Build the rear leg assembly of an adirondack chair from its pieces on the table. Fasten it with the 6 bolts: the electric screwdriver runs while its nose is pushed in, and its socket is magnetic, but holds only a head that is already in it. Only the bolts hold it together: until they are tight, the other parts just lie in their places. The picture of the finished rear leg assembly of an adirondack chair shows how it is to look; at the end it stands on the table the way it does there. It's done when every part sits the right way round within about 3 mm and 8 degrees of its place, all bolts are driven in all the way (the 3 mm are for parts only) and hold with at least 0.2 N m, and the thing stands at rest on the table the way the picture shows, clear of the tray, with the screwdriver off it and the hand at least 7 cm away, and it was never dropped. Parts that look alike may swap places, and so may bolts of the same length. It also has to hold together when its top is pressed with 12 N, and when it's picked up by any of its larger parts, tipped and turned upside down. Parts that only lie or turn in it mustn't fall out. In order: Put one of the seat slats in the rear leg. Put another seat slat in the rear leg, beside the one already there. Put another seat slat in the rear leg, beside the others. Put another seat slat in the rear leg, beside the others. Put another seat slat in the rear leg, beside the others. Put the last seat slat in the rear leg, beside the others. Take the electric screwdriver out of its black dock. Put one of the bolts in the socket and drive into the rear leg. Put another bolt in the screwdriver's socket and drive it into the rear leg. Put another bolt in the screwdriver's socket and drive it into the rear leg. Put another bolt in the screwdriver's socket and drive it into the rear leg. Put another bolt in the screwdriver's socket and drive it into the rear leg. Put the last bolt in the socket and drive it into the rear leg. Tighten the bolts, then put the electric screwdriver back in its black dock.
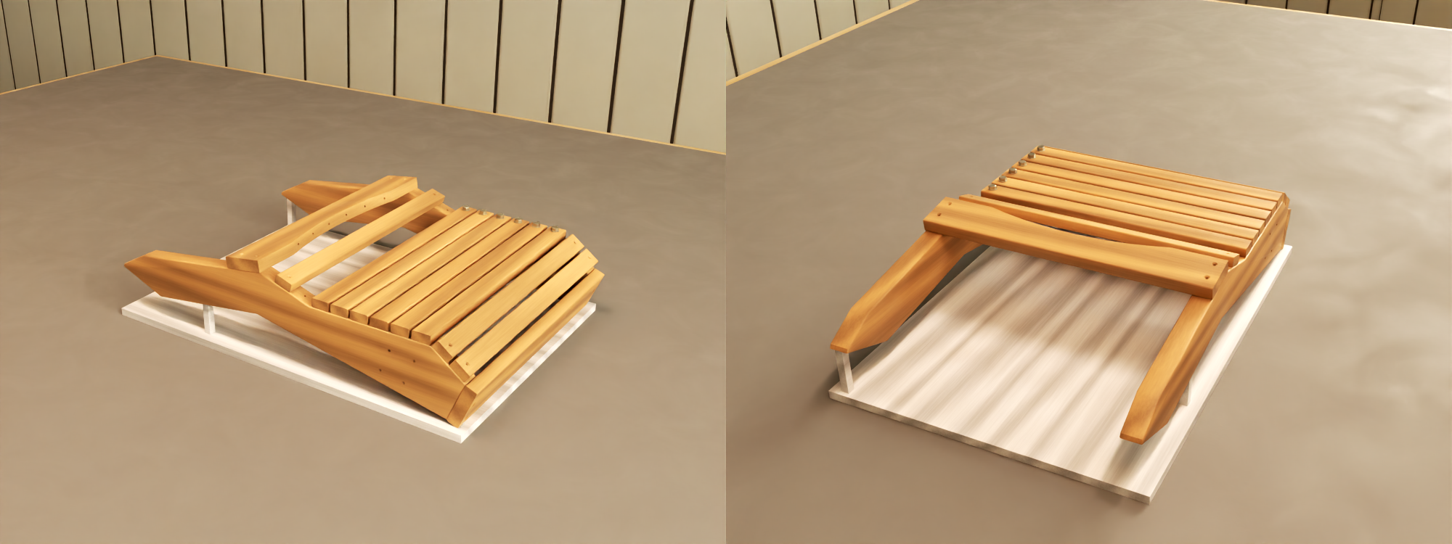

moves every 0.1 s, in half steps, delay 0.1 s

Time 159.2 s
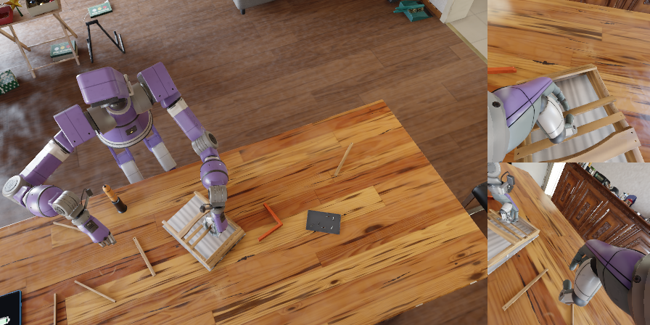C557 R345842382500600500576500435014t518527607i517567608m506544574r490540566e260816423 L432892408436577499437448558003t518467607i519443608m507455563r490457556e430854496

L500502500501502499500
L500504500501504499500
L500504500
L500504500
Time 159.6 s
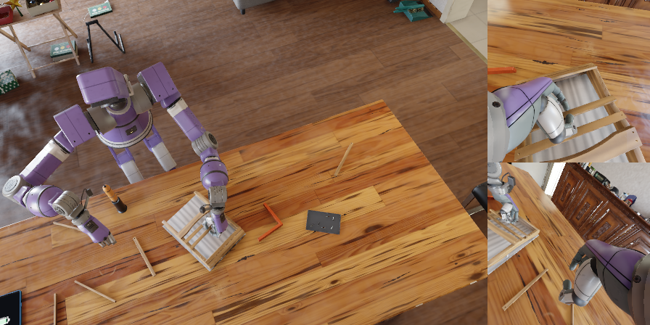C557 R345842382500600500576500435014t518527607i517567608m506544574r490540566e260816423 L433892408437577501437448558003t518467607i519443608m507455563r490457556e430853495

L500504500
L500504500
L500504500
L500504500
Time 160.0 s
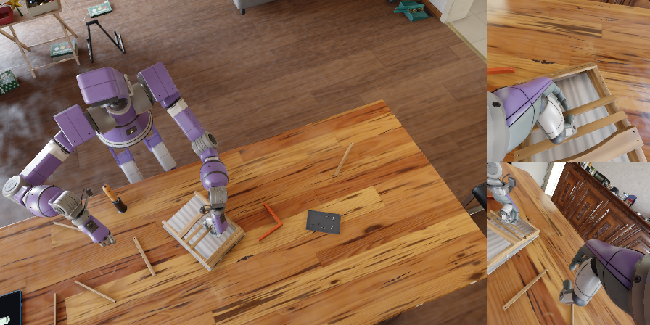C557 R345842382500600500576500435014t518527607i517567608m506544574r490540566e260816423 L433893408437577502438448558003t518467607i519443608m507455563r490457556e430853495

L500500500
hold
Lt500495497
hold
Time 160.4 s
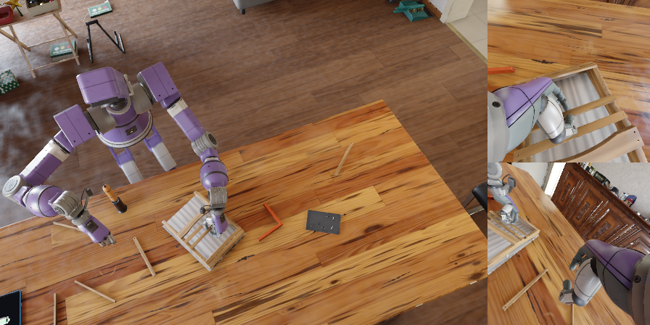C557 R345842382500600500576500435014t518527607i517567608m506544574r490540566e260816423 L432893408437577502438448558003t518467607i519443608m507455563r490457556e430853495

hold
hold
hold
hold
Lt500494497
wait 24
Lt500496498i500503498
Lt500499500i500501500
Lt500501500i500499500
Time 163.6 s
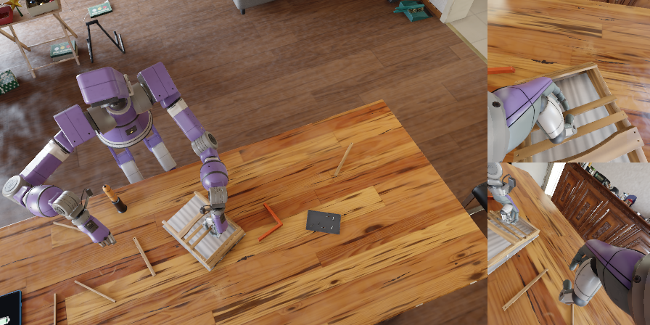C557 R345842382500600500576500435014t518527607i517567608m506544574r490540566e260816423 L433893408437577502438448558003t518467607i519443608m507455563r490457556e430853495

Lt500502500i500498500
Lt500503501i500497500
Lt500504500i499495500m500500501r500500501
Lt500501500m500501505r500501505
